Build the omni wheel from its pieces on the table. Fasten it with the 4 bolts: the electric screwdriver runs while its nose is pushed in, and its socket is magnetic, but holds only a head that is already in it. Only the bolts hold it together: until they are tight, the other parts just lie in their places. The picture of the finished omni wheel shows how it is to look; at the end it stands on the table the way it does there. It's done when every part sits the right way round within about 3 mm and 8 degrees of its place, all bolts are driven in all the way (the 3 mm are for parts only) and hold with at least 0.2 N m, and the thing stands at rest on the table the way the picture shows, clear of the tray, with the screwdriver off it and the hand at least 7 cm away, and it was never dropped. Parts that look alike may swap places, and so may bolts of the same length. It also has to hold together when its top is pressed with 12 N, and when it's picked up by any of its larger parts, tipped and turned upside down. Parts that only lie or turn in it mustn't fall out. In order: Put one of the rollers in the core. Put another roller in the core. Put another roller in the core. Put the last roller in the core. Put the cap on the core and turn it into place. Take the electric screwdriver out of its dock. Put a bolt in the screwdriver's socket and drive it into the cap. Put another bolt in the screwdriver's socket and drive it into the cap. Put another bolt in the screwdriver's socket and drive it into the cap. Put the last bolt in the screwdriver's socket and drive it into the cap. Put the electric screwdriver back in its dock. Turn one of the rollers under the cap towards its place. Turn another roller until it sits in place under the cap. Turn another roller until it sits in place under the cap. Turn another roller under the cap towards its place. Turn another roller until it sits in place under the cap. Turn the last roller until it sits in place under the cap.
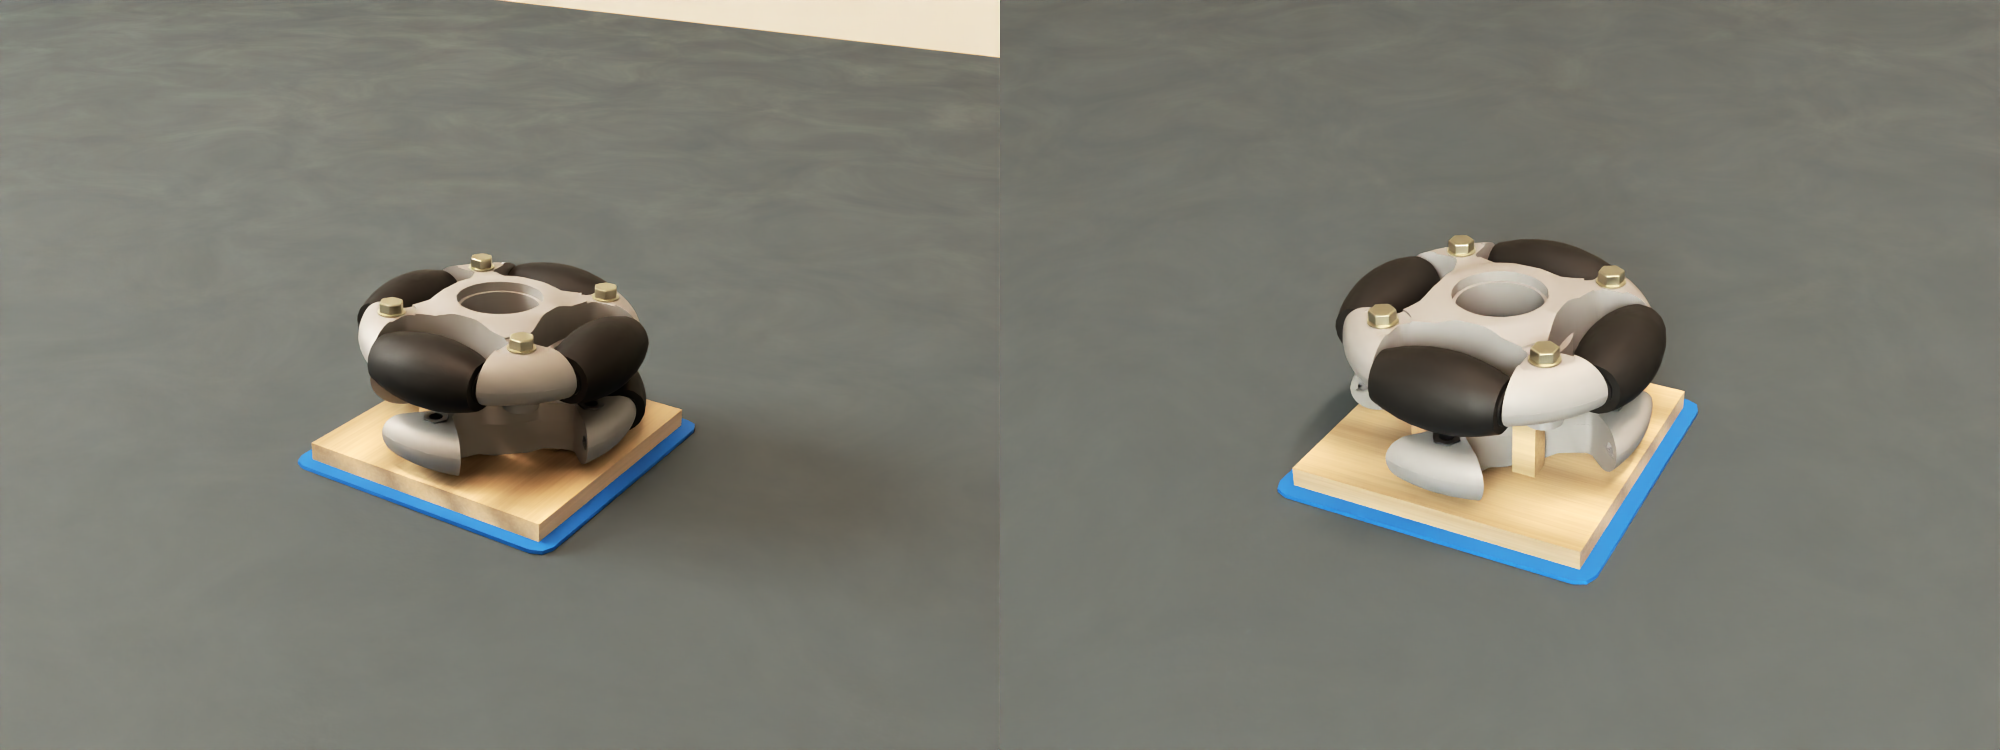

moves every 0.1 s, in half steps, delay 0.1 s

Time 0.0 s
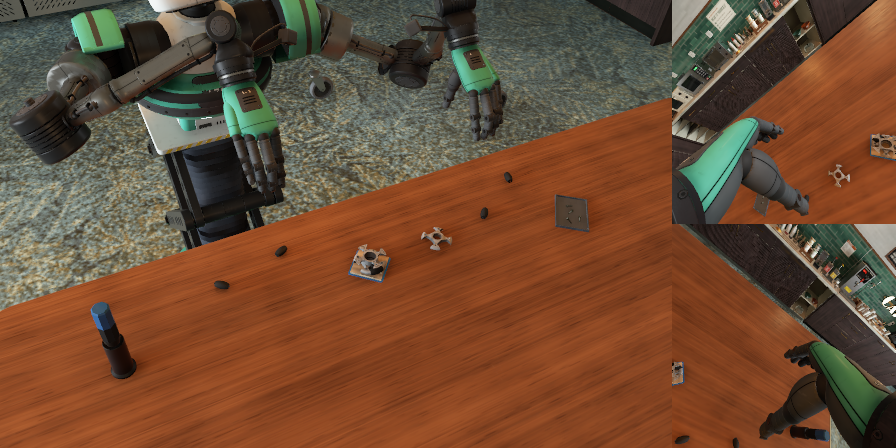C545 R472669455500600500544500410096t515488623i521606624m504606625r487607622l472604602e385656458 L565682505500600500456500590096t515512623i521394624m504394625r487393622l472396602e547696582

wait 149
B500502500
B499508500
B498517500
B498527501
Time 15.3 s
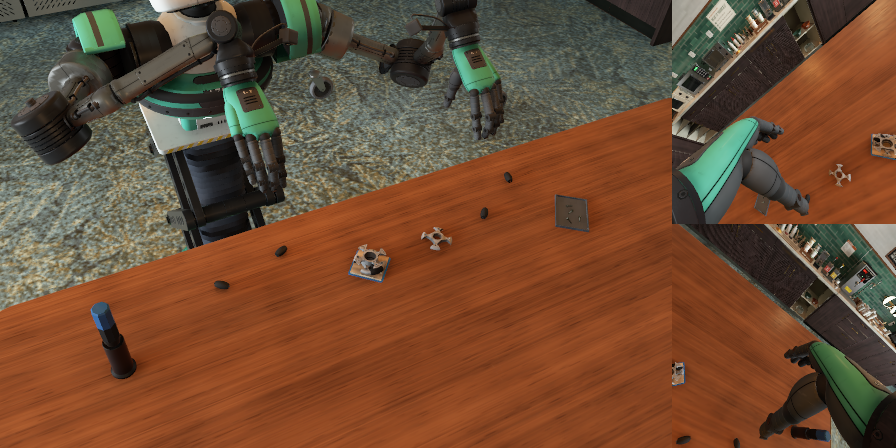C545 R474670456500600501544500410096t515488623i521606624m504606625r487607622l472604602e388656460 L567681507500600501456500590096t515512623i521394624m504394625r487393622l472396602e550696584

B497536501
B496544501
B495549501
B495551501
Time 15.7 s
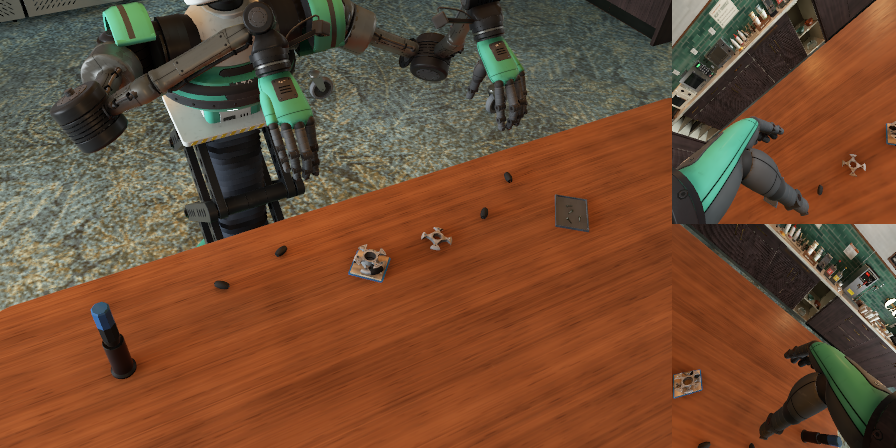C545 R491670466500600501545500411096t515488623i521606624m504606625r487607622l472604602e403656469 L583682517500600500456500590096t515512623i521394624m504394625r487393622l472396602e565696593

B495551501
B496549501
B496545500
R498500498 B497539500
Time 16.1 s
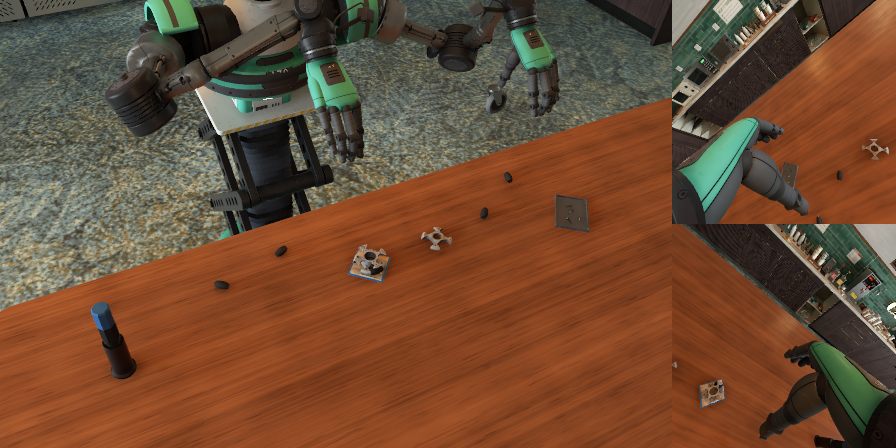C545 R509669477500600500545500411096t515488623i521606624m504606625r487607622l472604602e421656480 L602682528500600500456500590096t515512623i521394624m504394625r487393622l472396602e583696604

L496498499 B497531501
B498522501
B499511500
hold
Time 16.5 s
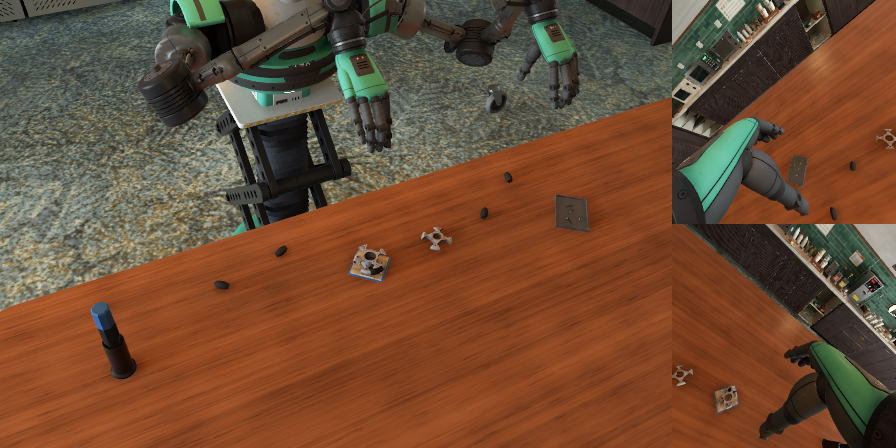C545 R518669482500600500545500411096t515488623i521606624m504606625r487607622l472604602e430656485 L610682534499600500456500590096t515512623i521394624m504394625r487393622l472396602e591696610

hold
hold
hold
hold
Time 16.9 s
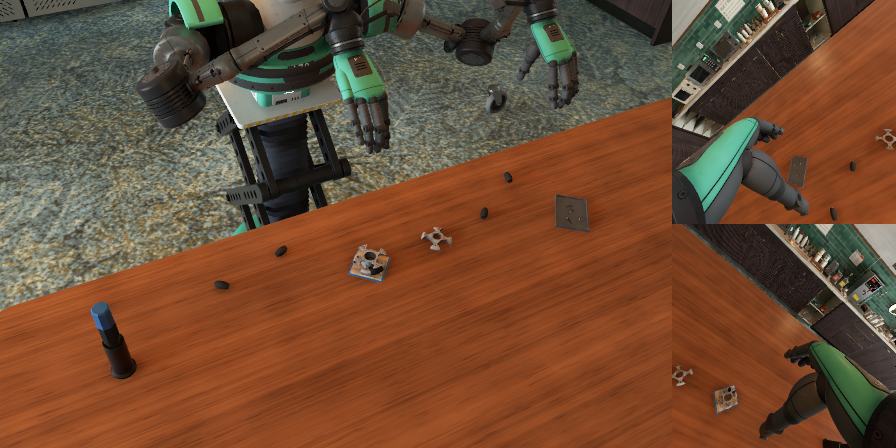C545 R517669482500600501545500411096t515488623i521606624m504606625r487607622l472604602e430656485 L609682533500600500456500590096t515512623i521394624m504394625r487393622l472396602e591696610

hold
hold
hold
hold
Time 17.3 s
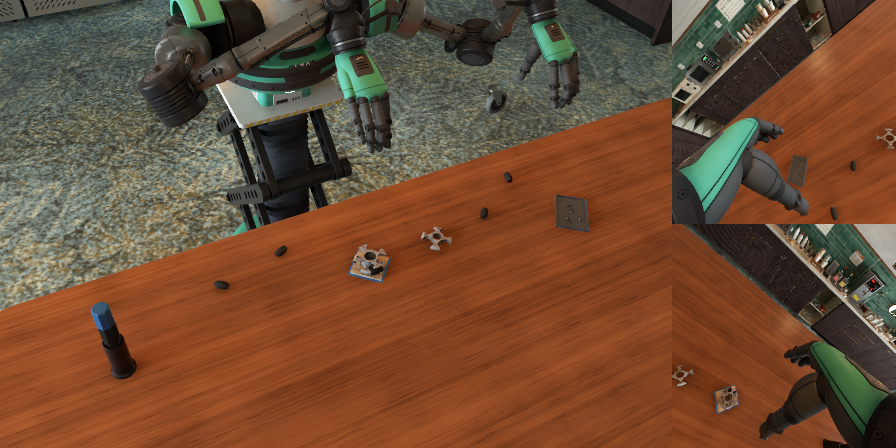C545 R517670482500600500545500411096t515488623i521606624m504606625r487607622l472604602e430656485 L609682533500600500456500590096t515512623i521394624m504394625r487393622l472396602e591696610

hold
hold
R500496500 L500496500
R498482502e491470507 L498482502e501478510
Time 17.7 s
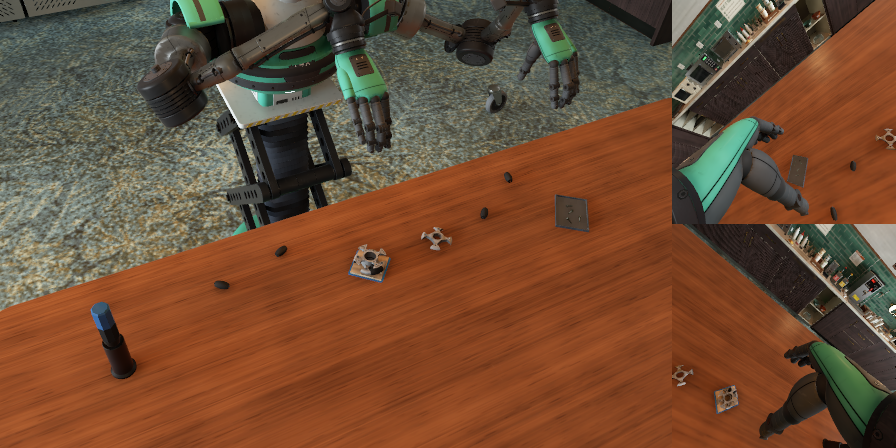C545 R517669482500600501545501411096t515488623i521606624m504606625r487607622l472604602e430656485 L610681533500600500456500590096t515512623i521394624m504394625r487393622l472396602e591696610

R499464504e483442512 L498464502e500456518
R497450504498500498500e482428516 L499450504498500498500e497438521
R496452503e486432516 L499452504e495438521
R500462498500500500500e490442513 L498462500500500500500e496444517
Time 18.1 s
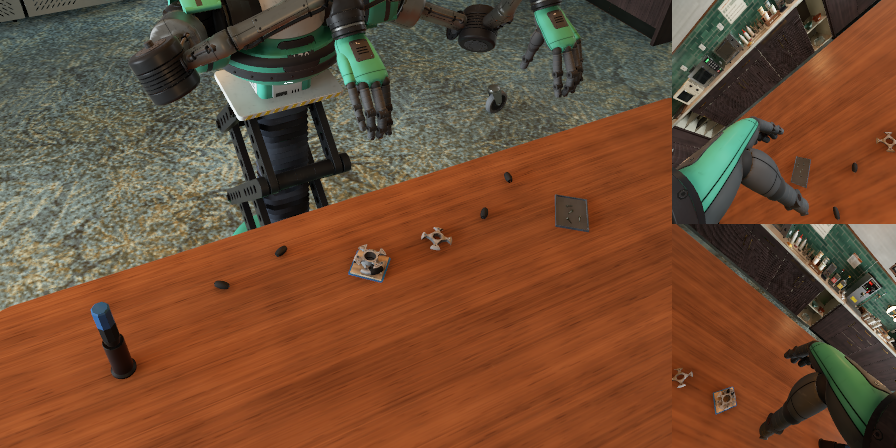C545 R516659483500600499545499411096t515488623i521606624m504606625r487607622l472604602e427643488 L609671534500600500456501590096t515512623i521394624m504394625r487393622l472396602e591685613

R501478496e493460509 L501478496e498460512
R501496496502500502500
hold
R502500498 L500500498
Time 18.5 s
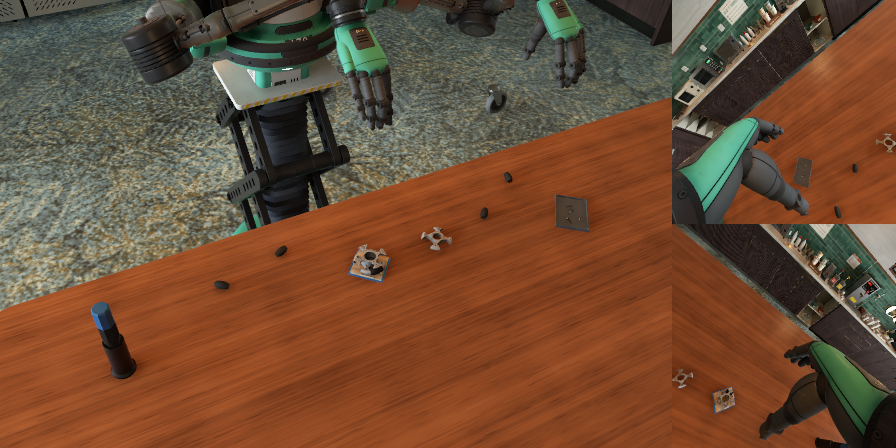C545 R517658482499600501545501411096t515488623i521606624m504606625r487607622l472604602e426638489 L609670533500600500456500590096t515512623i521394624m504394625r487393622l472396602e591680615

L500496500500500500500
hold
R498498502
hold
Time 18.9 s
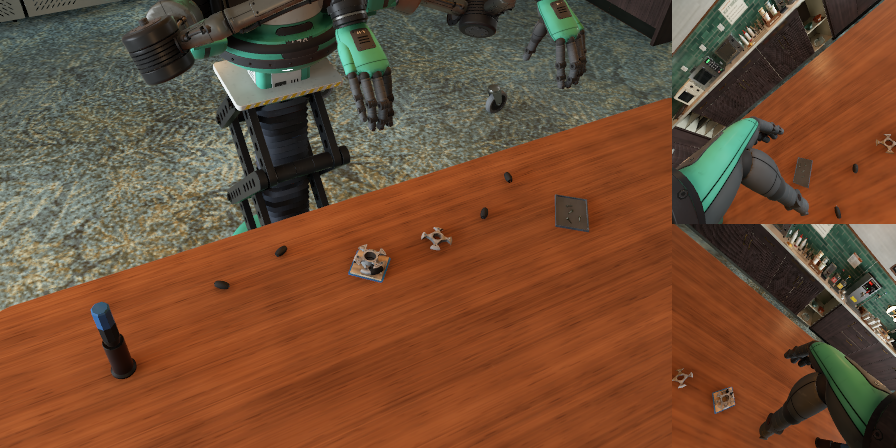C545 R517657482500600501545501411096t515488623i521606624m504606625r487607622l472604602e426638489 L610670533500600500456500590096t515512623i521394624m504394625r487393622l472396602e591680615

hold
hold
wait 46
Ri501500500m501500500r500484501l500495502
Ri502500500r500456492l502471507
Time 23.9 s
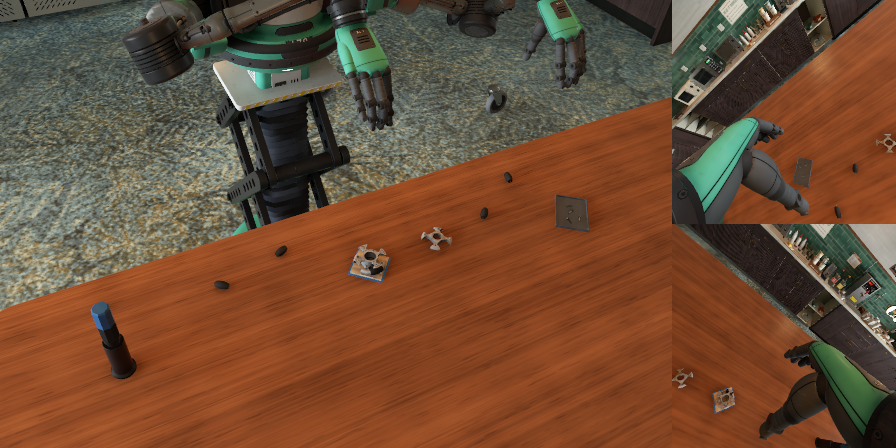C545 R517657482500600501545501411096t515488623i521606624m504606625r487606622l472604602e426638489 L610670533500600500456500590096t515512623i521394624m504394625r487393622l472396602e591680615

Rm502500500r502437465l506442492
Ri502500500r503451448l507441464
Rr502477456l505465455
Rl501491465
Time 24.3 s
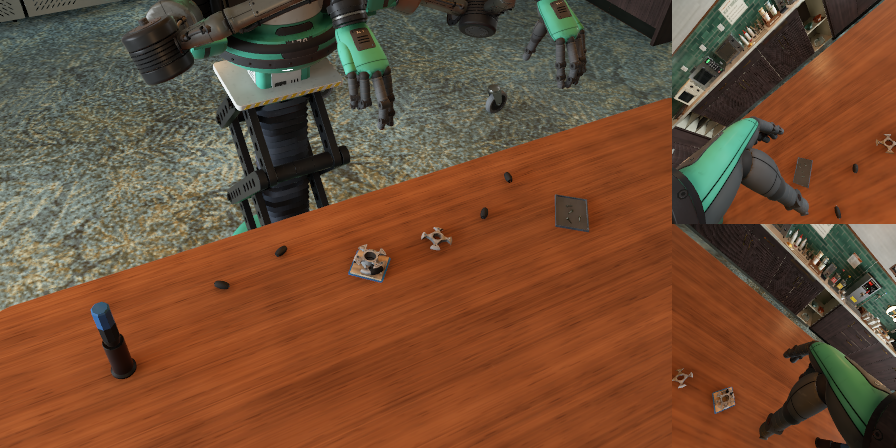C545 R517657482500600501545501411096t515488623i523605624m506606625r490540581l479540584e426638489 L610670533500600500456500590096t515512623i521394624m504394625r487393622l472396602e591680615

Rr500500495l500500488
Rr500500498l501500498
Rr500500498l501500498
hold
Rr500500498
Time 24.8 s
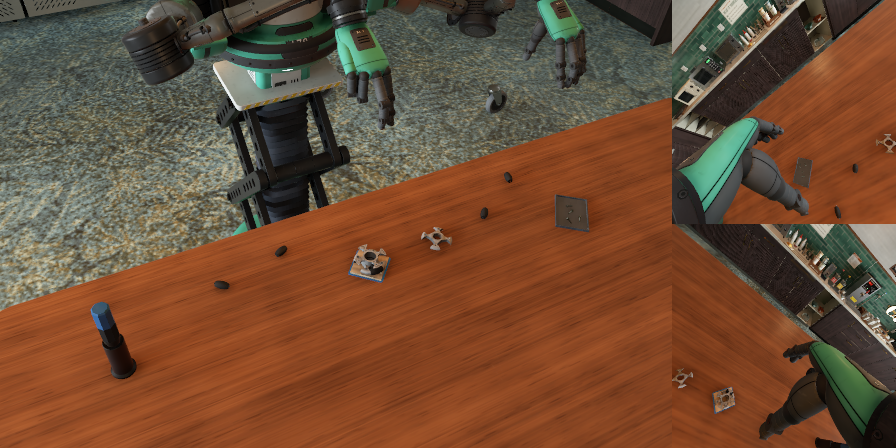C545 R517657482500600501545501411096t515488623i524605624m506606625r490540568l479539561e426638489 L610670533500600500456500590096t515512623i521394624m504394625r487393622l472396602e591680615

Rl500500499
Rr500501499
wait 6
R503504504504500497500
R508512511509500493500
R515520522519498487500e494514497
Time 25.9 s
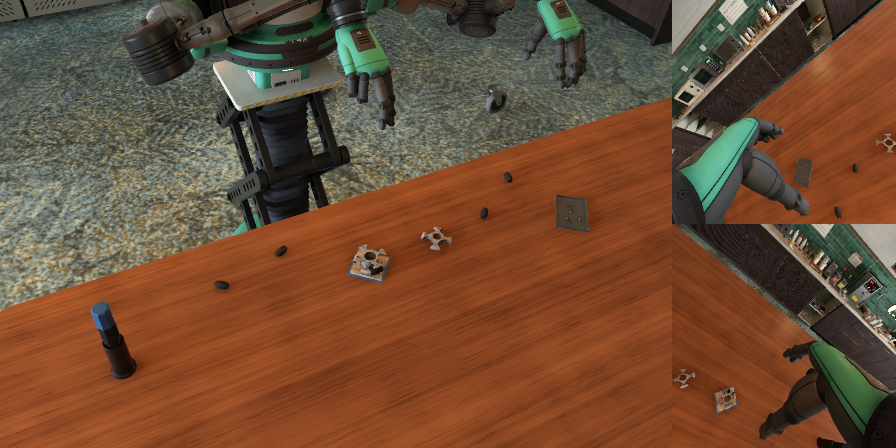C545 R518659483502600503545502411096t515488623i524605624m506606625r490540566l479539560e426639489 L610669533500600500456500590096t515512623i521394624m504394625r487393622l472396602e591680615

R523530535532498482500
R529534549543500476500e491534493
R532540560555502471500
R536532572566506467500e483554494
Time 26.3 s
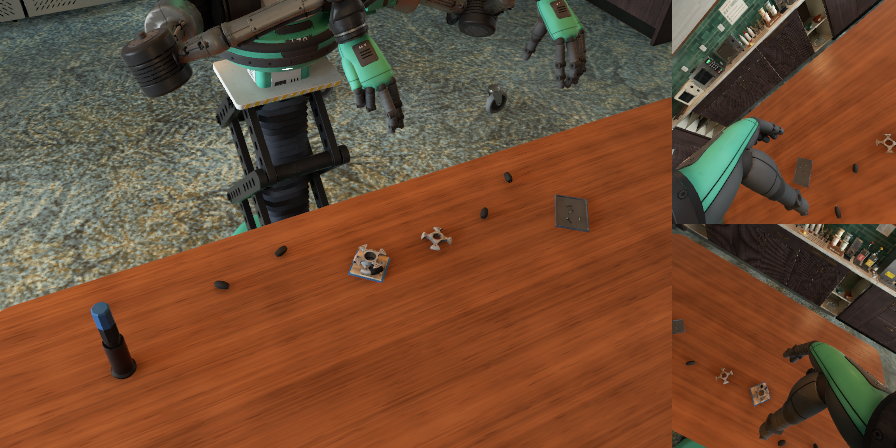C545 R524666494518593533547521414096t515488623i524605624m506606625r490540566l479539560e424646487 L609670533500600500456500590096t515512623i521394624m504394625r487393622l472396602e591680615

R537518580578510466500
R533502586592516464500e476564499
R527488583606522464500
R521466568617528469500e467578506
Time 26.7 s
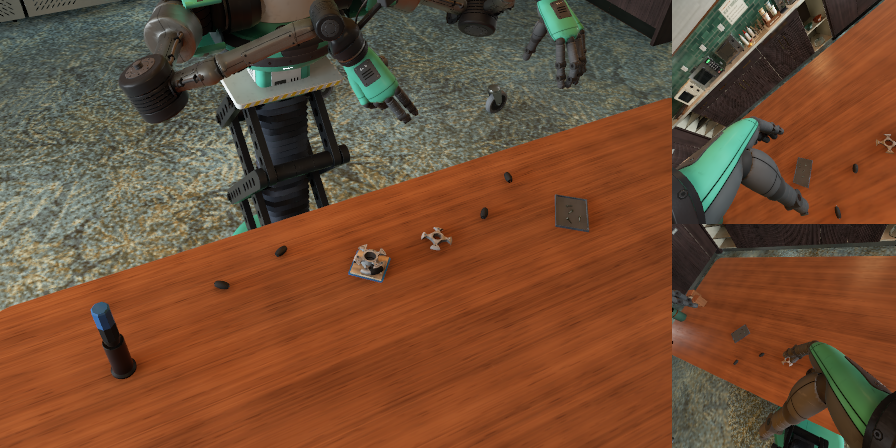C545 R532665513543548576549559436096t515488623i524605624m506606625r490540566l479539560e420660487 L609670533500600500456500590096t515512623i521394624m504394625r487393622l472396602e591680615

R516446542628532473500
R508436513639536480500e458580520
R497434476649538485500
R488444437656540490500
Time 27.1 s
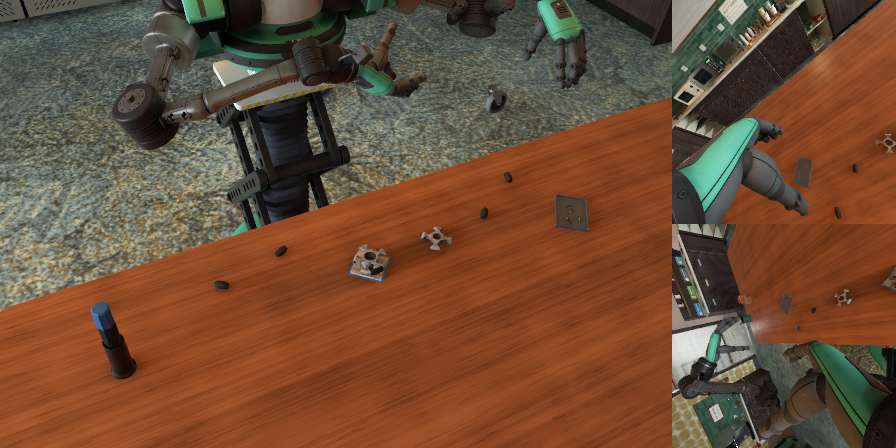C545 R535650516565462566551586499096t515488623i524605624m506606625r490540566l479539560e411677491 L610669533500600500456500590096t515512623i521394624m504394625r487393622l472396602e591680615

R479470400661540495500e445574541
R470504375665538499500
R460544360667536500500
R447586358666536503500
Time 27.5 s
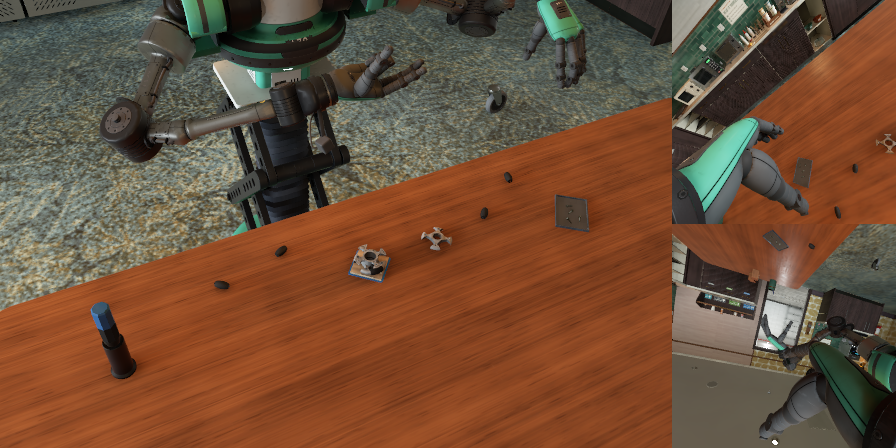C545 R529649489572435474561541567096t515488623i524605624m506606625r490540566l479539560e400690500 L610670533500600500456500590096t515512623i521394624m504394625r487393622l472396602e591680615

R437626369664536503500
R428660394660538503500
R422684426652542504500
R416690459642544506500
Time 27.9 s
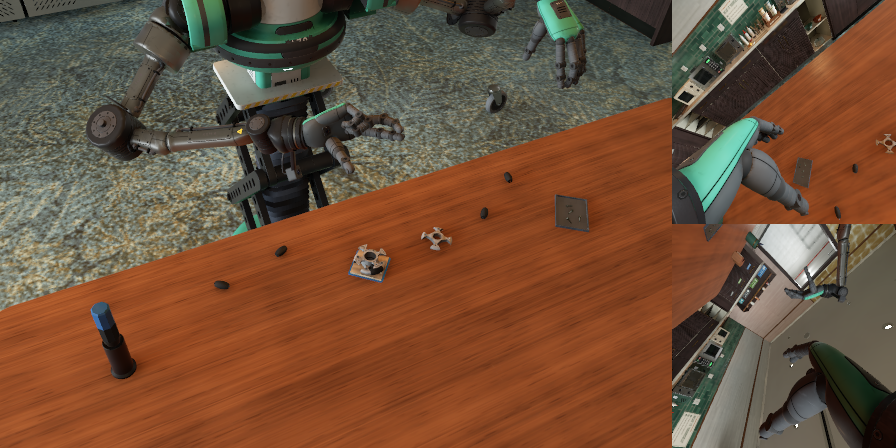C545 R514683464556509418580466550096t515488623i524605624m506606625r490540566l479539560e387698512 L610669533500600500456500590096t515512623i521394624m504394625r487393622l472396602e591680615

R412686491628546509500
R412674520615546513500
R413656542603546515500
R416636555589544517500
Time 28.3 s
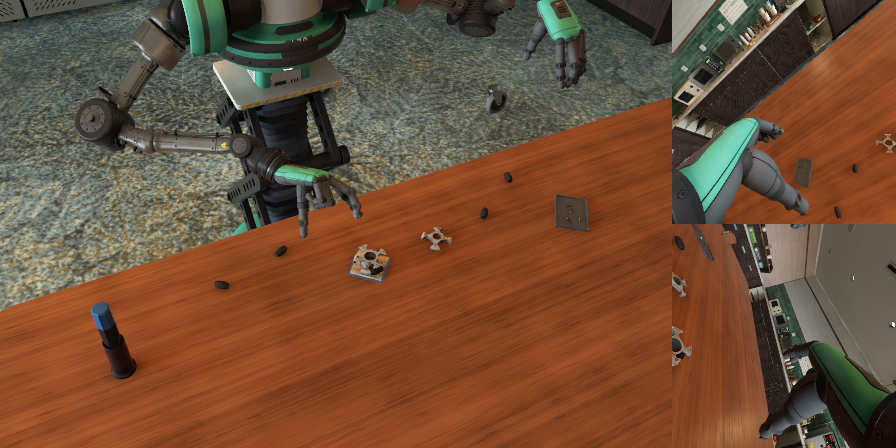C545 R495722467528577442589457485096t515488623i524605624m506606625r490540566l479539560e379700522 L610670533500600500456500590096t515512623i521394624m504394625r487393622l472396602e591680615

R424614564577540516500
R430592566567534517500
R438572563557530517500
R449554555544524514500
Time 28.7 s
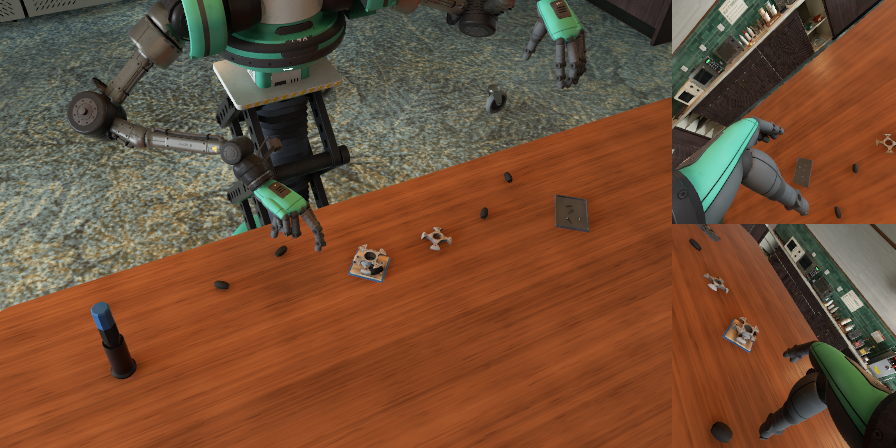C545 R479744482508598482583484447096t515488623i524605624m506606625r490540566l479539560e373699527 L610669533500600500456500590096t515512623i521394624m504394625r487393622l472396602e591680615

R460540546534518514500e490502515
R472526532524512511500
R486514520513508506500
R495504507
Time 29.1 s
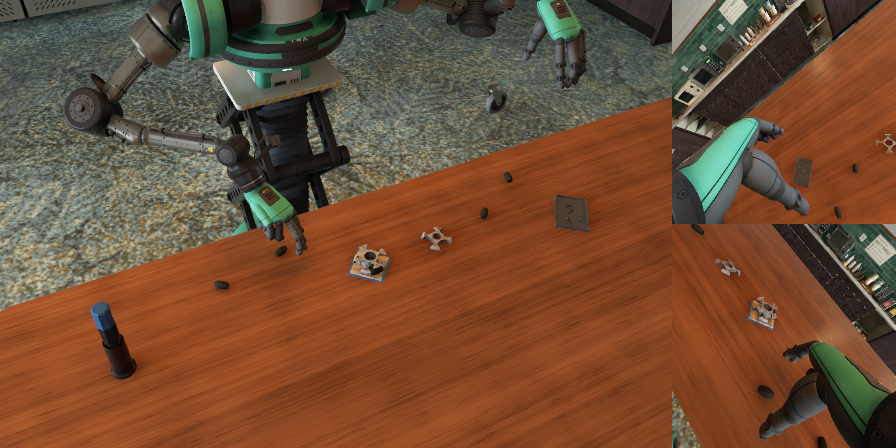C545 R473750490500600500578500438096t515488623i524605624m506606625r490540566l479539560e372699530 L610669533500600500456500590096t515512623i521394624m504394625r487393622l472396602e591680615

hold
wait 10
R500502500t500504501i500493501m500496500
R500508500500498500500t500509501i500492501m500491500
R500512500t500511501i500490501m500488500
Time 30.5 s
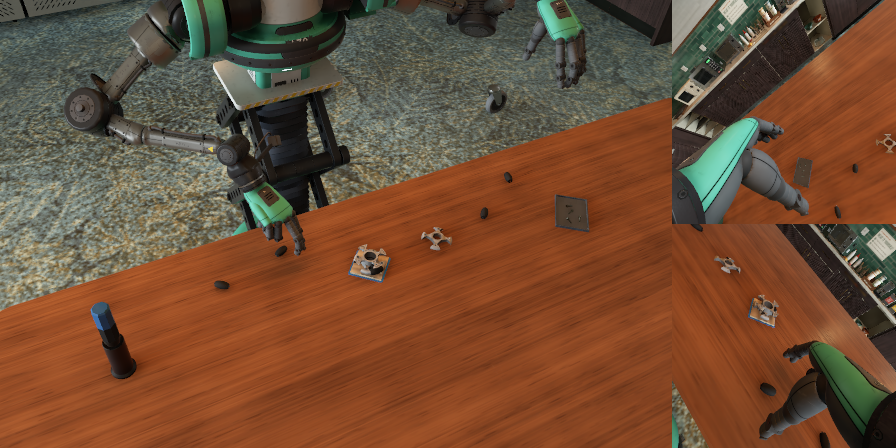C545 R473750490500600500578500437096t515490624i524601625m506604625r490540566l479539560e372699530 L610669533500600500456500590096t515512623i521394624m504394625r487393622l472396602e591680615

R500514500500498500500t500513500i500489500m500488500
R500516500500496500500t500512500i500488500m500488500
R500516500t500513500i500489500m500488500
R500516500500498500500t500514500i500489500m500488500
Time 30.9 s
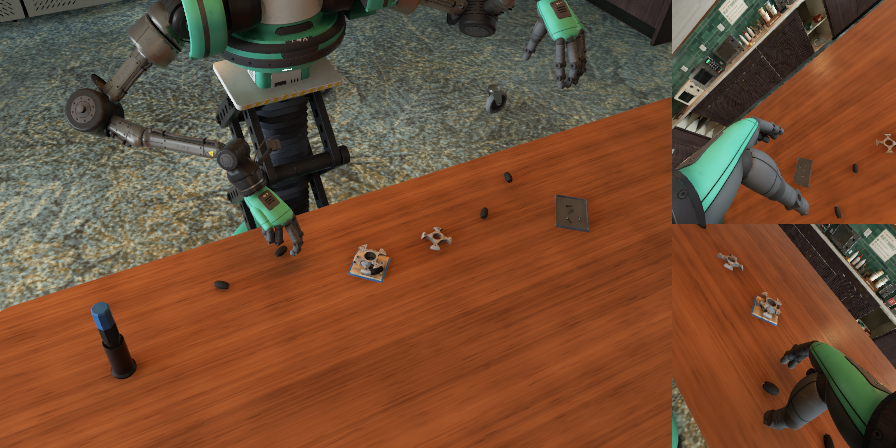C545 R473754490499600500580501439068t515505624i524587626m506589625r490540566l479539560e372700530 L610669533500600500456500590096t515512623i521394624m504394625r487393622l472396602e591680615

R500520500500498500500t500513500i500488500m500488500
R502524502t500511500i500488500m500488500
R502526502t500499500i500499500m500499500
R500524502t500505499i500497499m500497499r500500499l500501498
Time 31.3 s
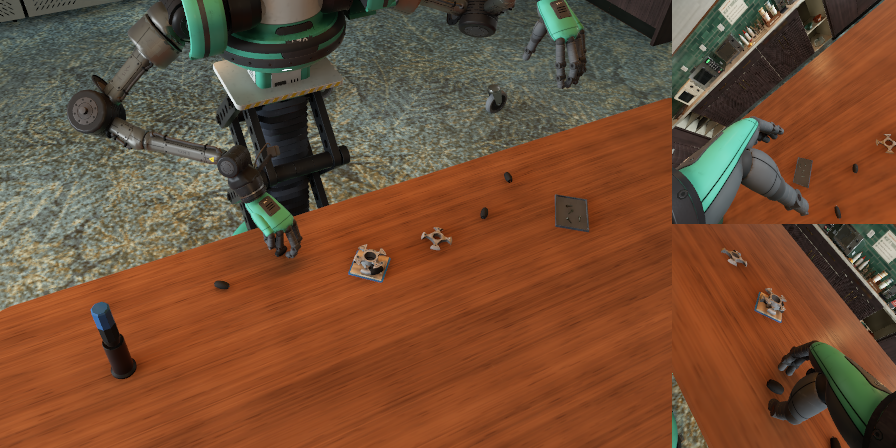C545 R473758490499600500580501440039t515520624i524573626m506574625r490540566l479539560e373701531 L610669533500600500456500590096t515512623i521394624m504394625r487393622l472396602e591680615

Rt501511498i499494499m500495498r500500497l501500497
R500504500t501517497i499491499m500491498l501500497
Ri499493499m500493499r500500497l501500497
Rt500505499m500496500r500500497
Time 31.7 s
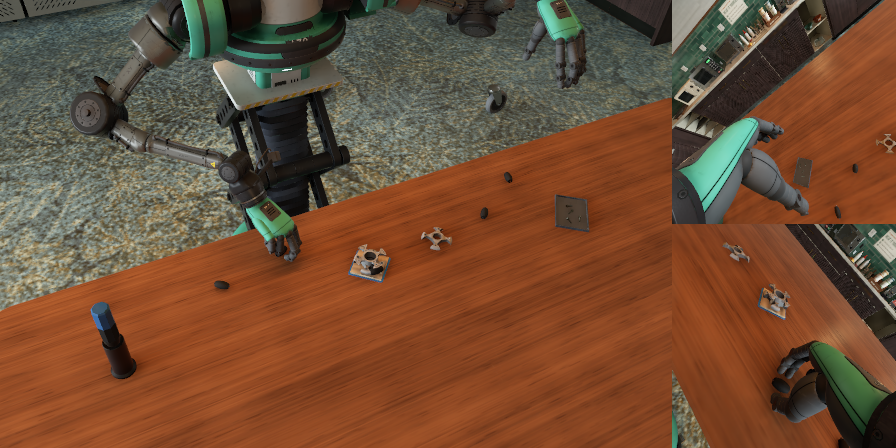C545 R473761490499600500580501440022t516531622i523567625m506569624r490540564l479539557e374702532 L610669533500600500456500590096t515512623i521394624m504394625r487393622l472396602e591680615

Rt500505499i500495499m500495499r500500497l501500497
Rt500505499i500495499m500495499r500500497l500500498
Rt500506499m500495499r500500497l500500498
Rt500506499i500496500m500496500l500500498
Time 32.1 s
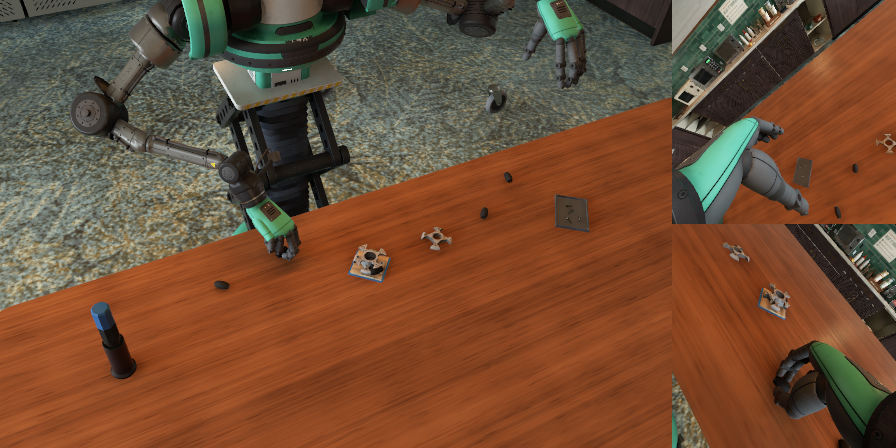C545 R473761490499600500580501440013t516535622i523563624m506564623r490540560l479539554e374702532 L610669533500600500456500590096t515512623i521394624m504394625r487393622l472396602e591680615

Rt500507499i500496500m500496500r500501497l500501498
Rt500507498i500495499m500495499
Rt500508498i499494499m500494499l500501499
Rt501509497r500501499l500501499
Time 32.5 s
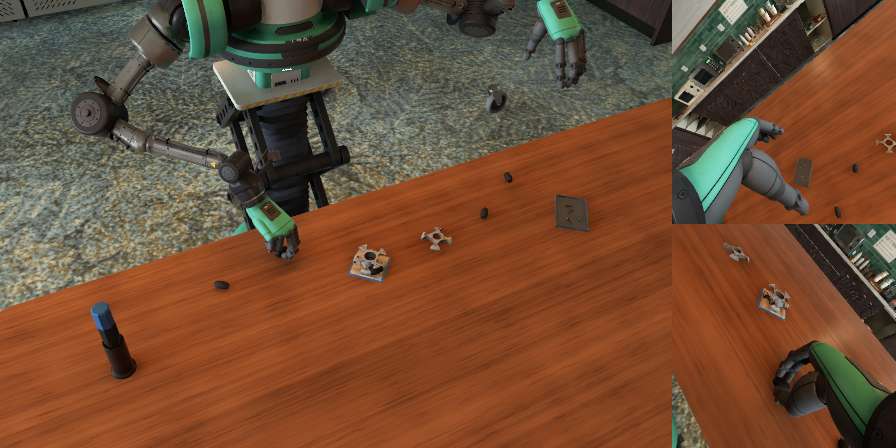C545 R473761490500600500580500440012t516536622i523562624m506563624r490541557l478540552e374702532 L610669533500600500456500590096t515512623i521394624m504394625r487393622l472396602e591680615

Ri499494499
Rt501510497m500494498r500501499l500501499
Rr499501499
Ri499494498
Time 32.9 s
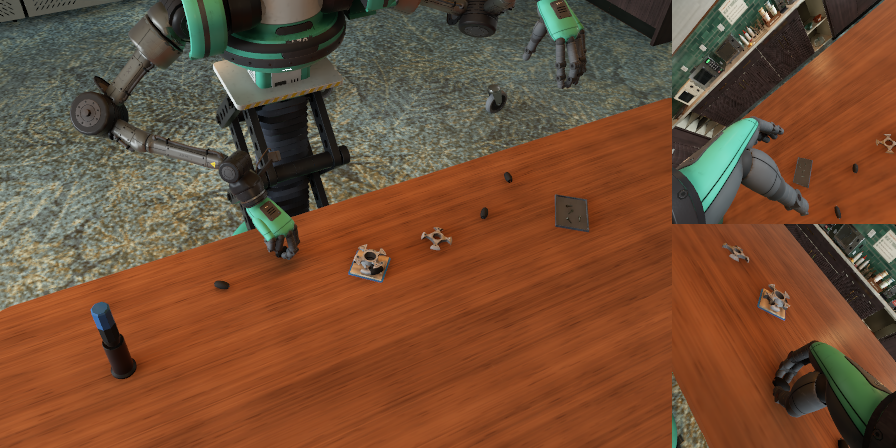C545 R473761490500600500580500440011t516536623i523562625m506562625r490542556l478541551e374702532 L610670533500600500456500590096t515512623i521394624m504394625r487393622l472396602e591680615

Rr499501499
hold
Rr500501500
hold
Rm499494498
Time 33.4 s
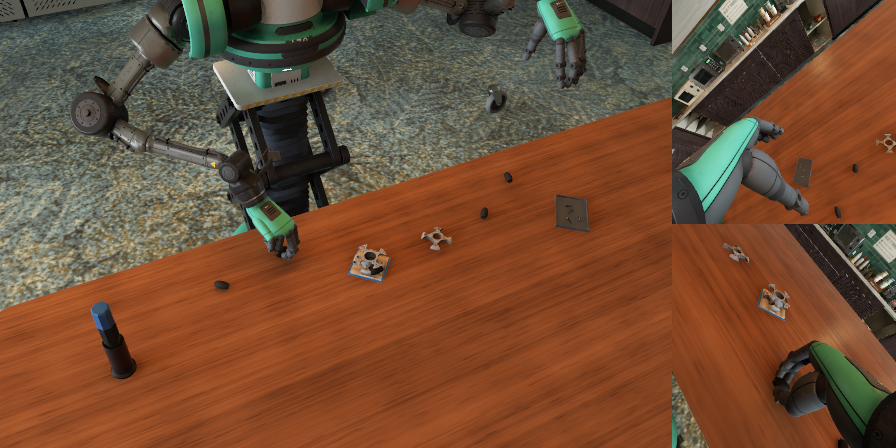C545 R473761490500600500580500440011t516536623i523561625m507562625r490543556l478542551e374702532 L610670533500600500456500590096t515512623i521394624m504394625r487393622l472396602e591680615

hold
hold
hold
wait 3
R498498500
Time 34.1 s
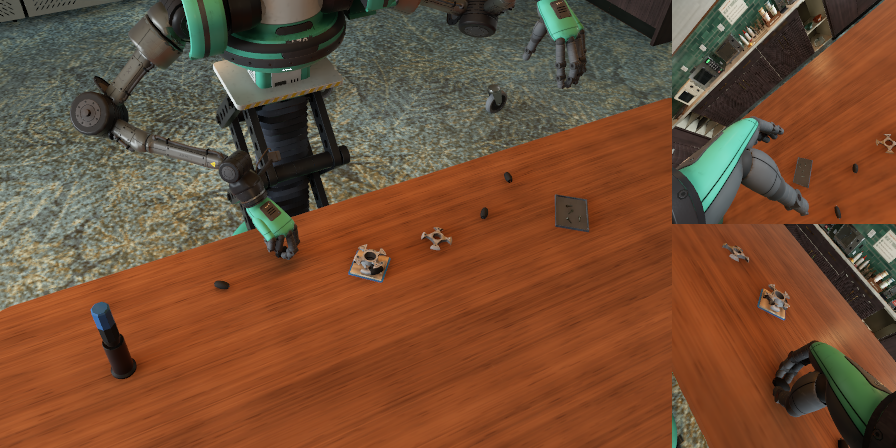C545 R473761490500600500580500440011t516536623i523561625m506562625r490543556l478542551e374702532 L610670533500600500456500590096t515512623i521394624m504394625r487393622l472396602e591680615

R498482500
R498462498t501511497m500494498
R500436498
R502420498502502500500i500494498
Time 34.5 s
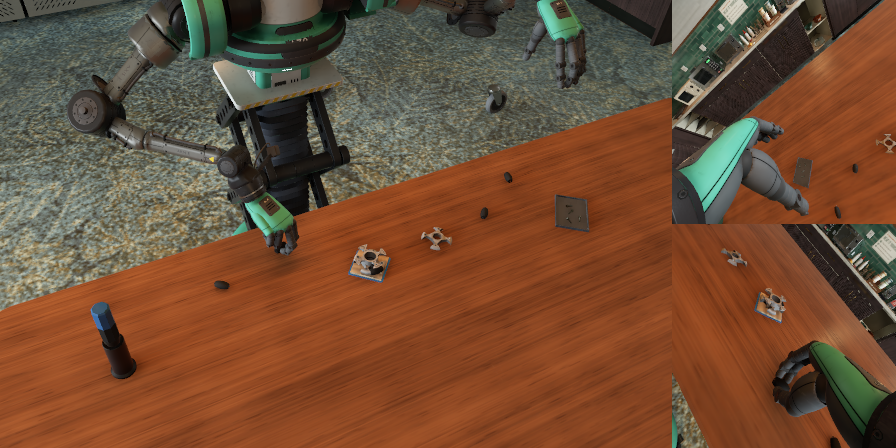C545 R473753490500600500580500440011t516535623i523561625m506562625r490543556l478542551e372699530 L609669533500600500456500590096t515512623i521394624m504394625r487393622l472396602e591680615

R517428492508510499500t501512496i500493498m500493497
R534448485514520498500
R552474479522532499500
R563492476528542498500
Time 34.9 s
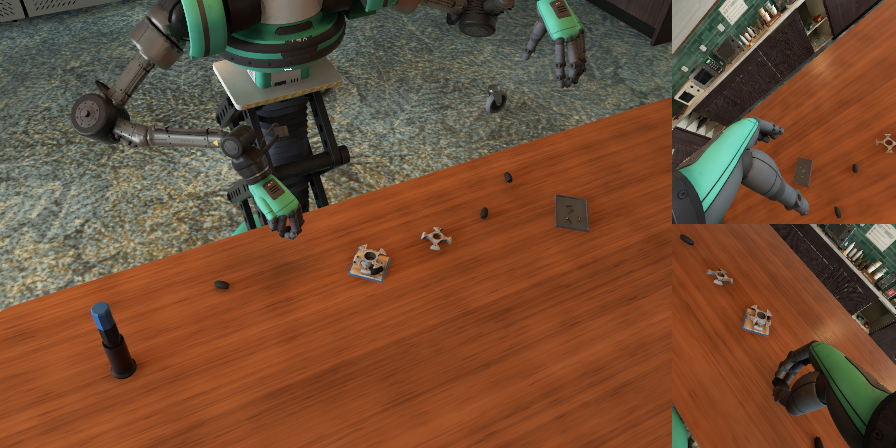C545 R479742487501600510571506430011t516535623i524561625m506561625r490543556l478542551e380704525 L609669533500600500456500590096t515512623i521394624m504394625r487393622l472396602e591680615

R569502475532548498500
R571504473532548498500
R571506473530548496500
R571506473530548496500
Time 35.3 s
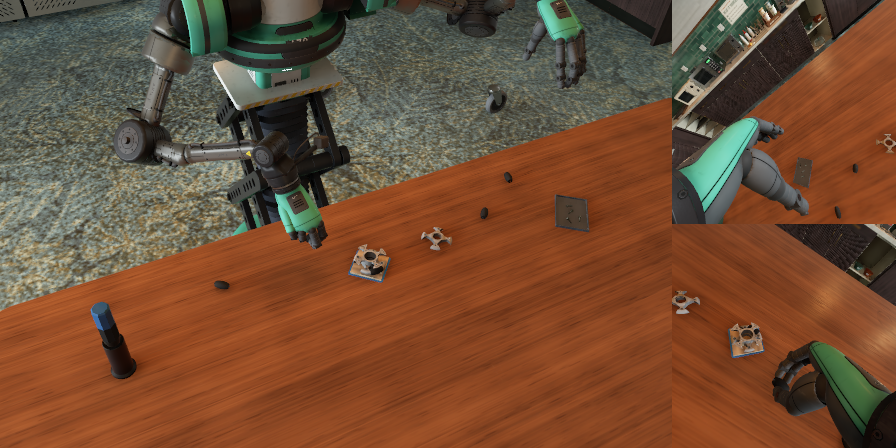C545 R494743482510594531543524413011t516536623i524561625m506561625r490543556l478542551e402714521 L610669533500600500456500590096t515512623i521394624m504394625r487393622l472396602e591680615

R571504473530548498500
R571502473530548498500
R569504473530548496500
R567506473530546496500e581490487
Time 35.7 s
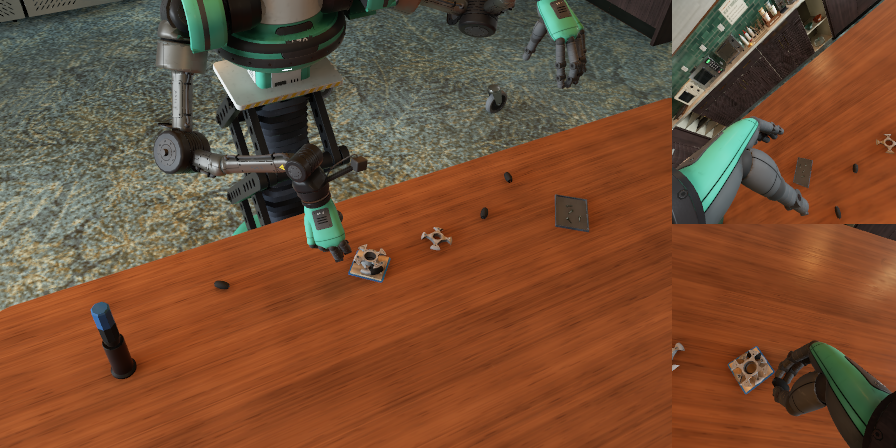C545 R510743477526585546512544411011t516536623i524561625m506561625r490543556l478542551e423716519 L610670533500600500456500590096t515512623i521394624m504394625r487393622l472396602e591680615

R556504479526540499500e560482480
R542504484518530500500e538480479
R523502491508516499500
R508498497502506498500
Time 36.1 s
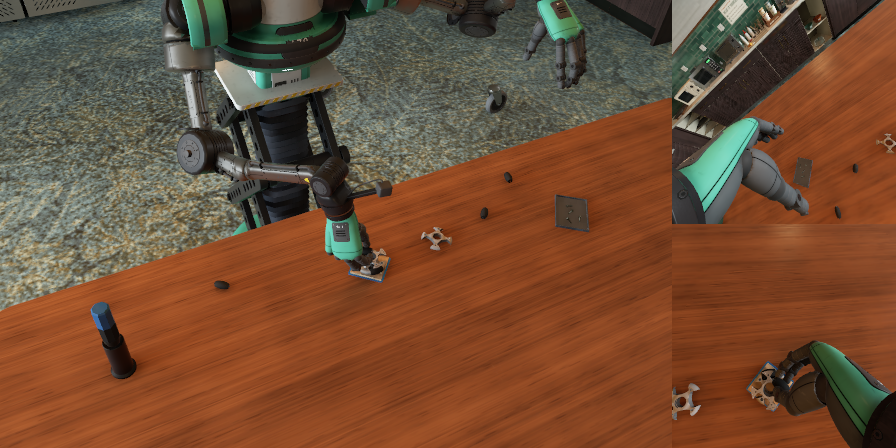C545 R520744474537578551493557418011t516536623i524561625m506561625r490543556l478542551e433712515 L610670533500600500456500590096t515512623i521394624m504394625r487393622l472396602e591680615

hold
hold
hold
hold
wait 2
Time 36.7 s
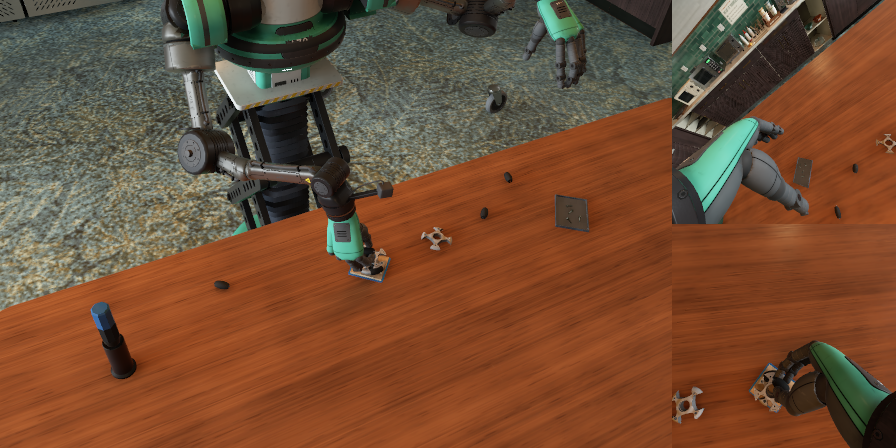C545 R520744474538578550493557418011t516536623i524561625m506561625r490543556l478542551e433713515 L610669533500600500456500590096t515512623i521394624m504394625r487393622l472396602e591680615

hold
Rt502513496
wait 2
Ri498493498
hold
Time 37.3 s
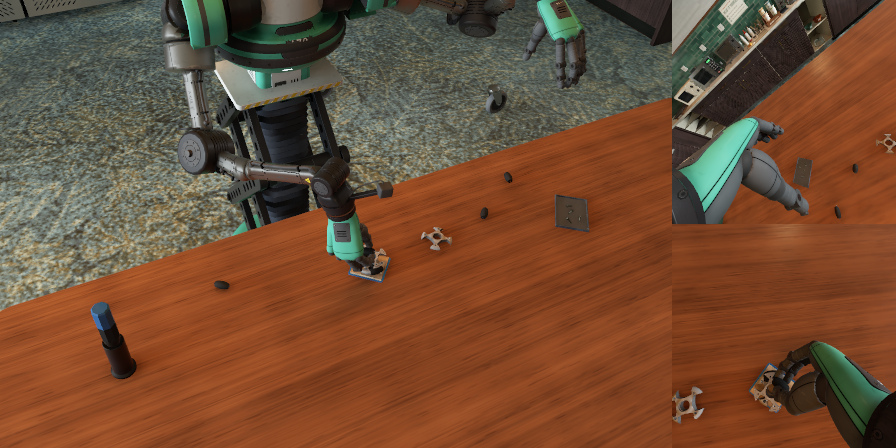C545 R520744474538578550493557418010t517536623i524561625m506561625r490543556l478542551e433713515 L610670533500600500456500590096t515512623i521394624m504394625r487393622l472396602e591680615

R500502502
R500514500500498500500
R502526500500496500500
R502534500498496500500t500512495
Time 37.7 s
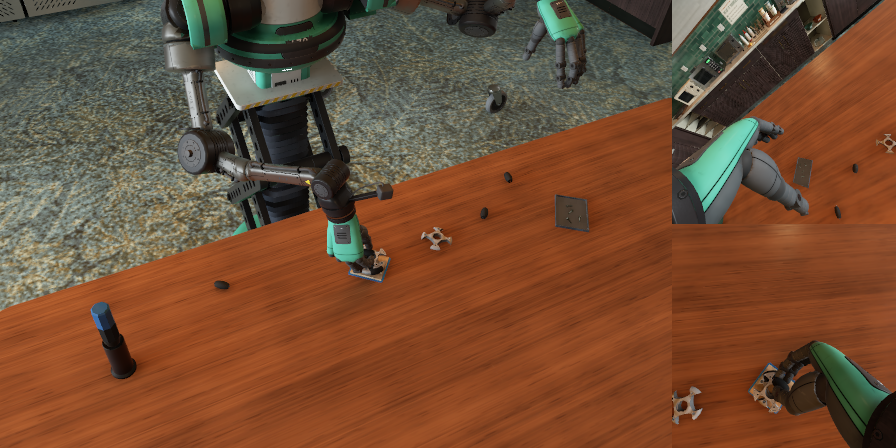C545 R520747474537578551494557418010t517536623i523561625m506561625r490543556l478542551e433713516 L610669533500600500456500590096t515512623i521394624m504394625r487393622l472396602e591680615

R500534500498496500500i499493498
R500524498
R500514498
R498508500
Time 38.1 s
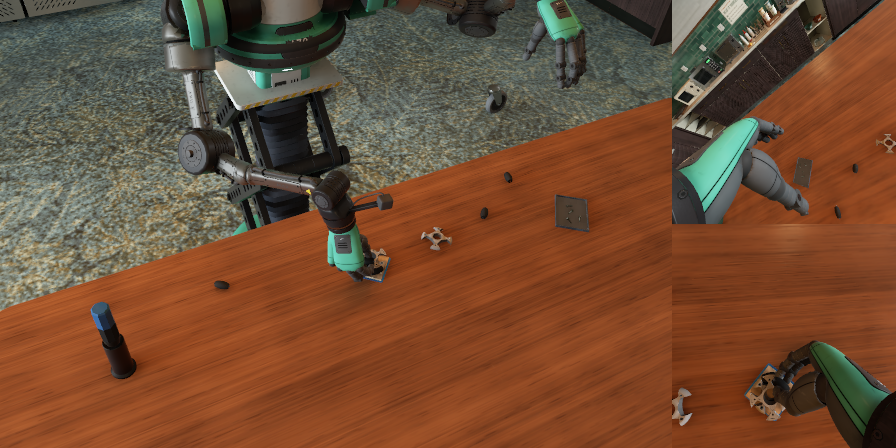C545 R520752473536578551496556417010t517536623i523561625m506561625r490543556l478542551e433714516 L610670533500600500456500590096t515512623i521394624m504394625r487393622l472396602e591680615

R496506503501500504500
R496506501504500512500e506486483
R500506500507500519500t500512496e514472470
R502508498507500523500
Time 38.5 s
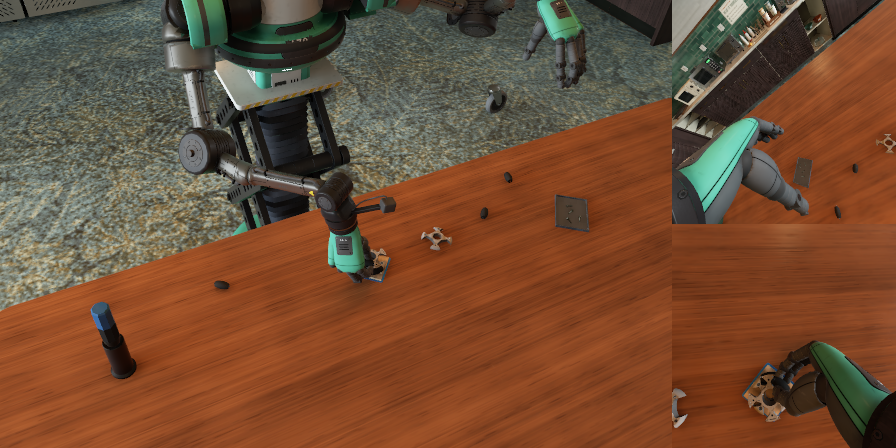C545 R520754474531579553492557419010t518536623i523562625m506561624r490543556l478542551e434711513 L610670533500600500456500590096t515512623i521394624m504394625r487393622l472396602e591680615

R502506500510500527500e539466473
R502504500509500525500e537462471
R502504500507500521500t498512496
R502504500504500518500m500495498
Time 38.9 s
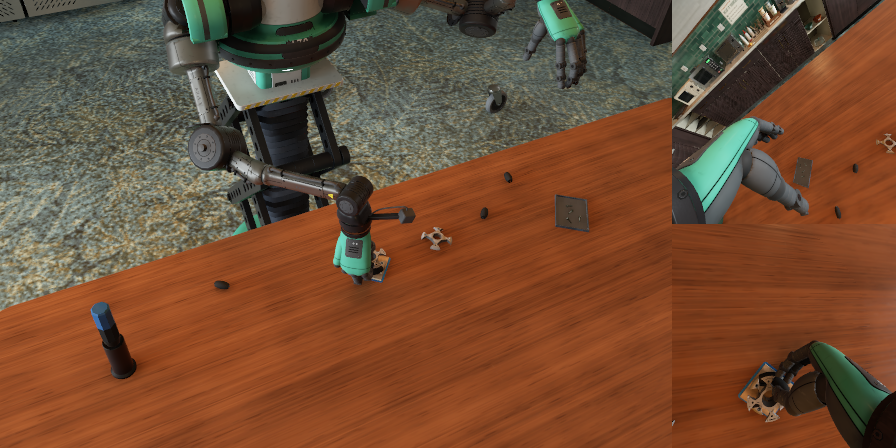C545 R521754473517580557482560422011t518535623i523561625m506560624r490543556l478542551e442704508 L610670533500600500456500590096t515512623i521394624m504394625r487393622l472396602e591680615

R502504500504500512500
hold
hold
Ri499495498
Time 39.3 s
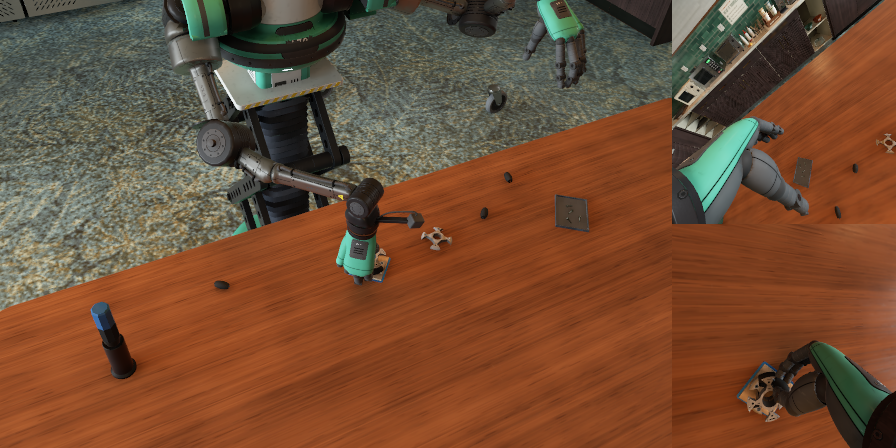C545 R521754473513580559479560423011t517535623i523560625m506560624r490543556l478542551e445702508 L610669533500600500456500590096t515512623i521394624m504394625r487393622l472396602e591680615

hold
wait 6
R498502502i500495499
R498494502
R500484502500500498500t500514495e491492489
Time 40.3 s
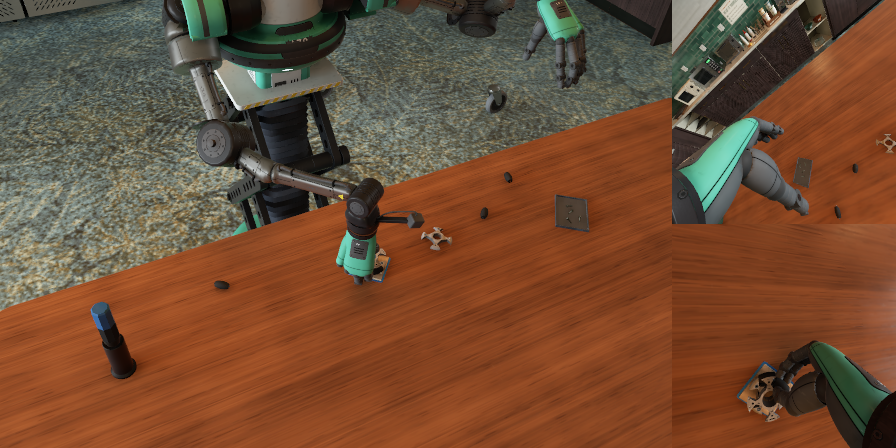C545 R521754473513580559479560423011t517535623i523561625m506561624r490543556l478542551e445702508 L610670533500600500456500590096t515512623i521394624m504394625r487393622l472396602e591680615

R498474500497502490500i499493498m500494498
R496470501493502481500m500493498e453508492
R492470503492504473500
R494468503490504469500m499492497
